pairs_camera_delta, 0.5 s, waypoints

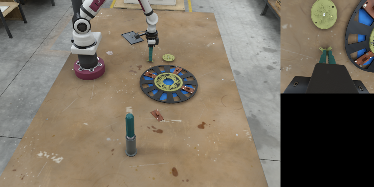R 61 -212 1352, 0 73 69, 7 68 -73, 7. Camera 1563, 0 -72 -69

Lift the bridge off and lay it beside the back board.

position x=+0 y=+4 z=+4 rotation rx=+0.0 ry=+0.0 rz=-0.1 grip=-2
